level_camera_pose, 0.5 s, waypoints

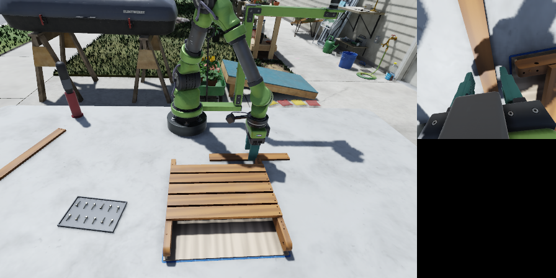R 178 522 633, 0 100 0, 6 0 -100, 50. Camera 551, 3 60 80, 100 -5 0
R544630408500600500506500400050

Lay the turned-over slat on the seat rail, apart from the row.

R544634408500600500506500400054
